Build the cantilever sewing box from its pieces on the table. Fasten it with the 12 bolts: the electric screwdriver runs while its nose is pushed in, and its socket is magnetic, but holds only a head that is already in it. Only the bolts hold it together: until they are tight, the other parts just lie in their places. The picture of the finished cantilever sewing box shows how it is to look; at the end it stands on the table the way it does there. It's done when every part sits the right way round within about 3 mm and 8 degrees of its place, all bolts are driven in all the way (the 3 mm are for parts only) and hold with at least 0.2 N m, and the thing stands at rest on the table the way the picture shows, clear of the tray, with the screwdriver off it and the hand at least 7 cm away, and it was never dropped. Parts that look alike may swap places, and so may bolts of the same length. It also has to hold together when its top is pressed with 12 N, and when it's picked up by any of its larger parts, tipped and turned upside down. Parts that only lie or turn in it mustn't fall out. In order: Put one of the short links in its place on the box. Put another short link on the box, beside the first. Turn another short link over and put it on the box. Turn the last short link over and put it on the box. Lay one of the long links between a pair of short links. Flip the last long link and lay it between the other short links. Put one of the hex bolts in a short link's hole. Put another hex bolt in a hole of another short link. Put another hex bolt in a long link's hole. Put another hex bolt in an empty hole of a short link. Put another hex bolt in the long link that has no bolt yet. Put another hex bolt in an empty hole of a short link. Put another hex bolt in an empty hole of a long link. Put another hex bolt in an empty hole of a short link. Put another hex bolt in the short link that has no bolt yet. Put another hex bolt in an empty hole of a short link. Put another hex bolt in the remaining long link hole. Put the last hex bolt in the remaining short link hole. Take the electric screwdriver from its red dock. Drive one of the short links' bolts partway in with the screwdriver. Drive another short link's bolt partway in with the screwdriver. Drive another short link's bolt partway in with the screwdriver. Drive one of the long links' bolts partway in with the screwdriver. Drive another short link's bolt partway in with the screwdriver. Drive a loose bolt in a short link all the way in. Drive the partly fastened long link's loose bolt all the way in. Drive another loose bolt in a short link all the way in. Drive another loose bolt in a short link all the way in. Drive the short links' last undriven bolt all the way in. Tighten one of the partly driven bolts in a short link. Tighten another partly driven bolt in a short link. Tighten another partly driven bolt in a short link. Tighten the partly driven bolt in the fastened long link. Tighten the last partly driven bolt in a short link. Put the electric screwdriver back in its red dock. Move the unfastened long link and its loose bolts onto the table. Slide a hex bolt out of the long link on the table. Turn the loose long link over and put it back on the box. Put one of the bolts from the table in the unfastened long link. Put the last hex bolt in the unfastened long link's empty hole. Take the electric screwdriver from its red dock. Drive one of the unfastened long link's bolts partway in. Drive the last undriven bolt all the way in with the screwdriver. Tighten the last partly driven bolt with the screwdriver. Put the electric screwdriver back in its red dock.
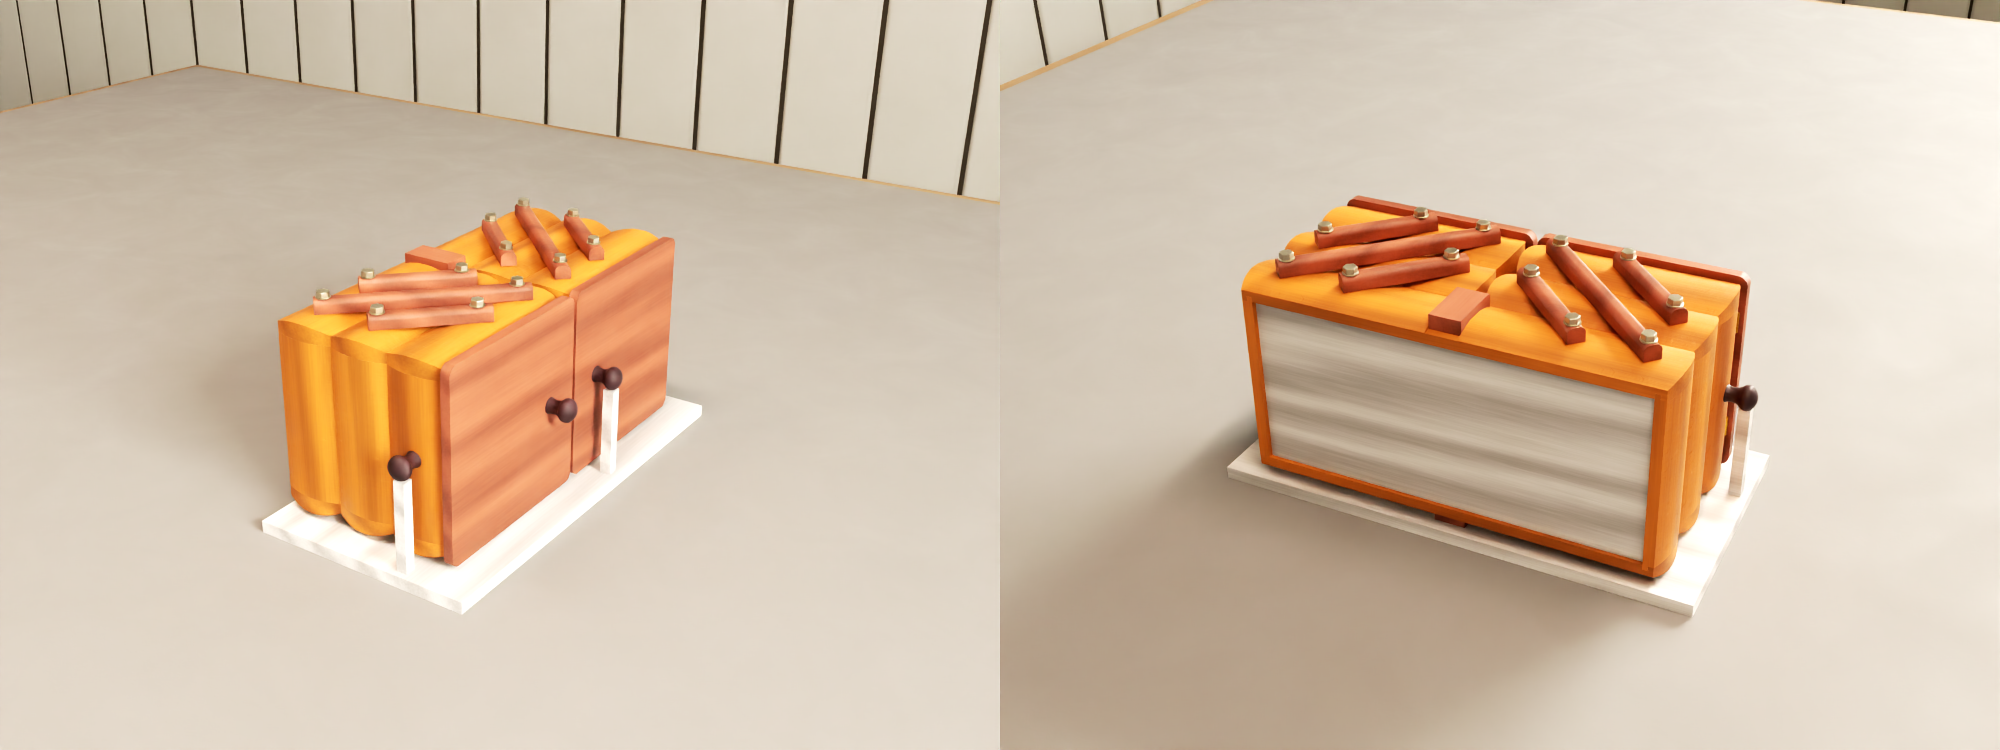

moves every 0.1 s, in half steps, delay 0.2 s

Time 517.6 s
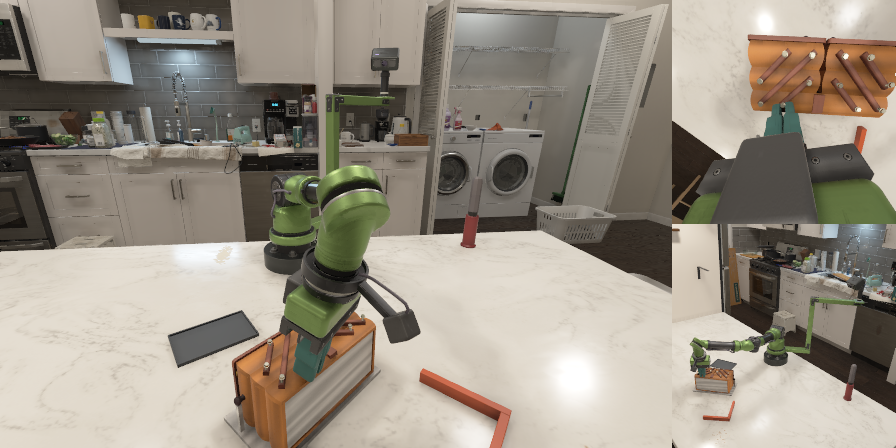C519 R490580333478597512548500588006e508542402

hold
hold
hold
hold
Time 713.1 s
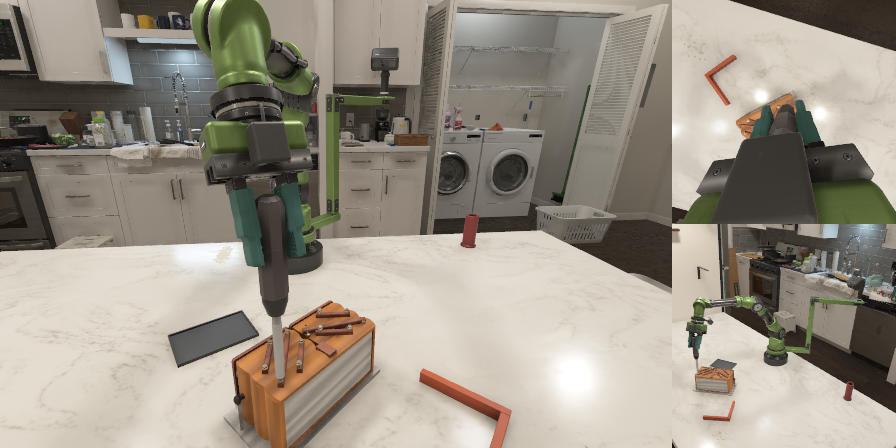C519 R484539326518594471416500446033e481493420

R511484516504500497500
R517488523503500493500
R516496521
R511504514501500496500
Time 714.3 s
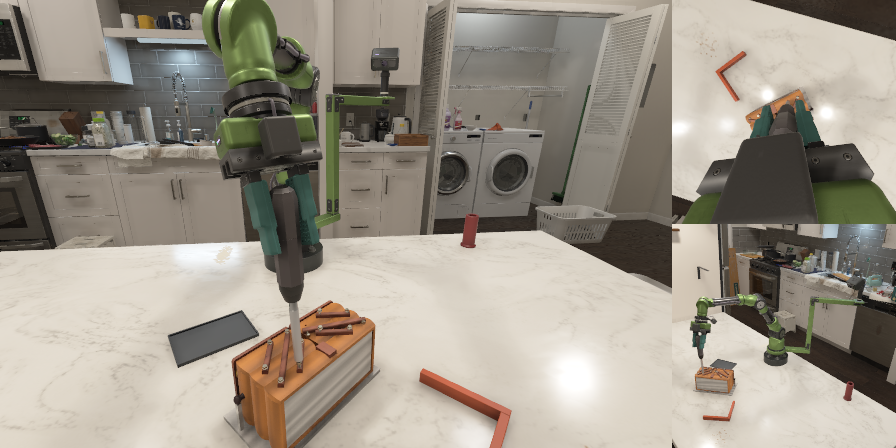C519 R488538331522594473416504446033e481490424

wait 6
R500500500
R498504500
R498508502
R500512502e509500502
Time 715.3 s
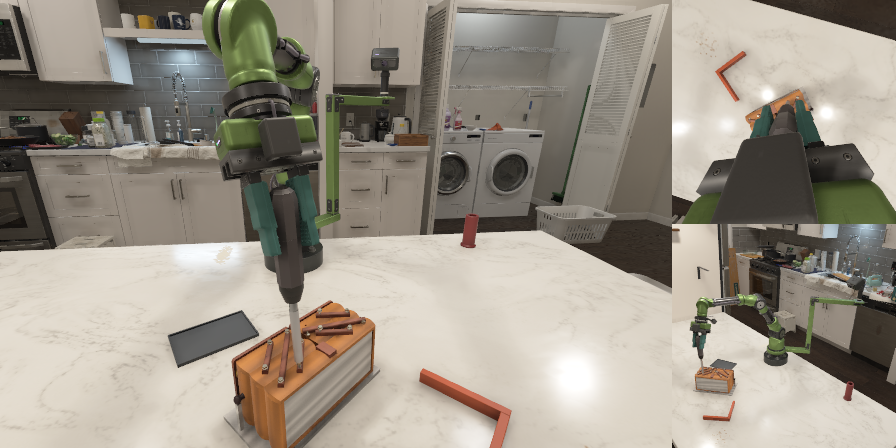C519 R488538331522594473416504446033e481491424

R502516502500500502500
R505514503
R505510503501500504500
R504508501501500504500
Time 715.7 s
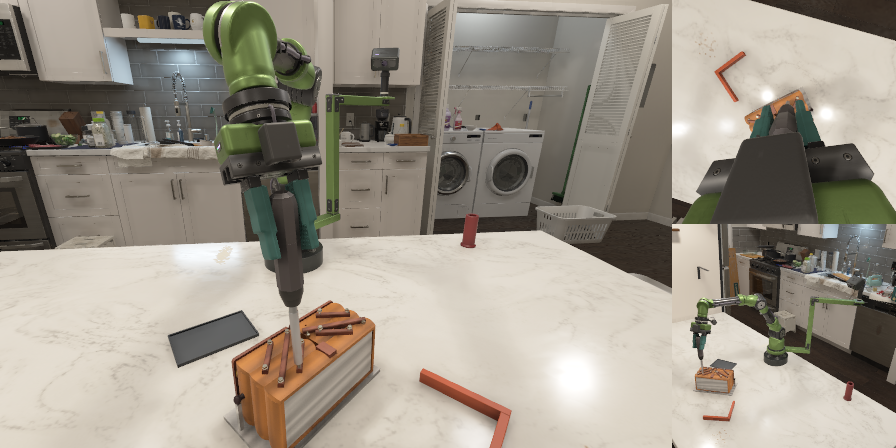C519 R488539331522593472416504446033e482490425

R504506501499500504500
R506502501499500506500
R506498501
hold
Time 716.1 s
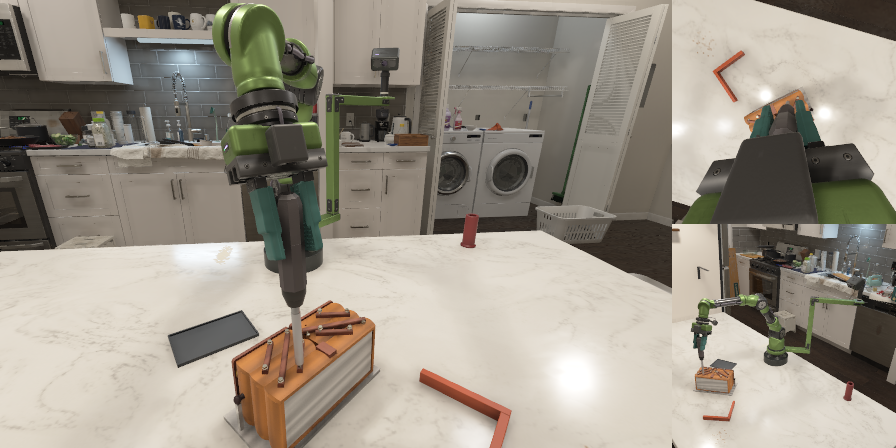C519 R489539332520594471416502446033e483490426

R500500500
hold
hold
hold
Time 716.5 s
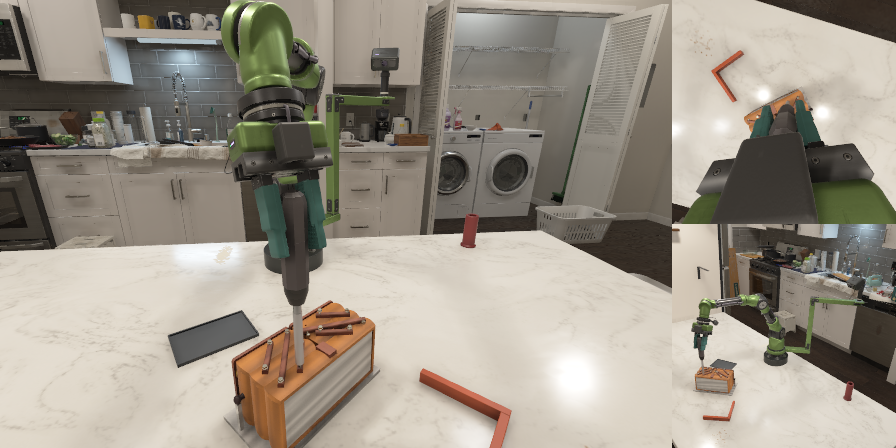C519 R489539332518594471416500446033e483490426

hold
hold
hold
hold
hold
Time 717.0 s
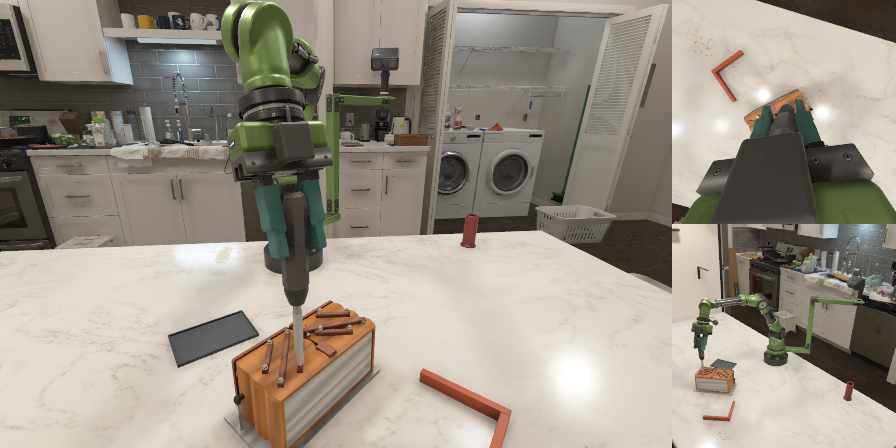C519 R489539332518594471416500446033e483490426

R500500502
hold
hold
R498502502
R498502502500502500500
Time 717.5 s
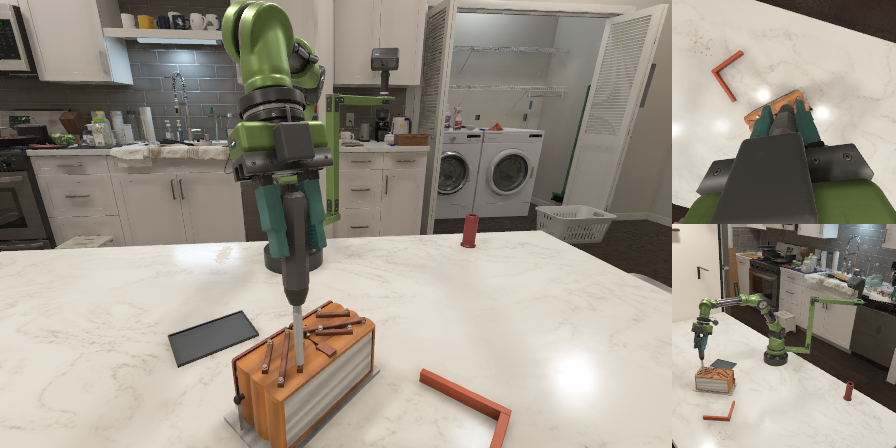C519 R490539332518594471416500446033e483490426

R498500500
R500500498
R502500498
R502500500500502502500
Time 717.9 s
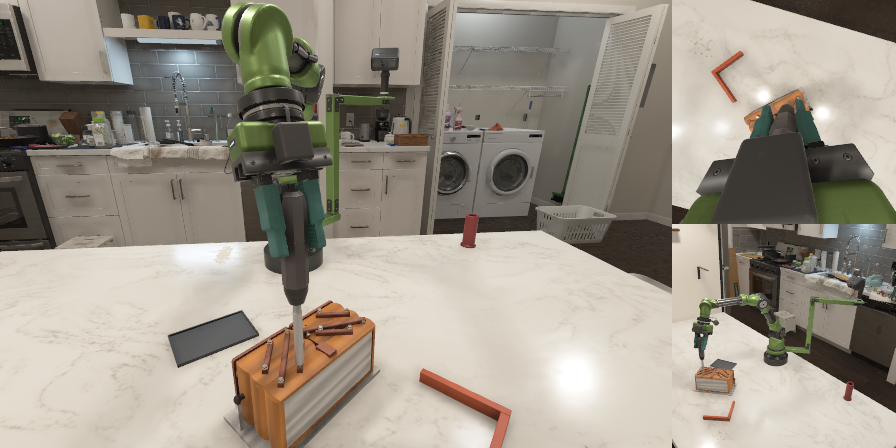C519 R489539332518594470415500447033e483489427

R502500502
R500500502500502500500
R496500503
R496500501
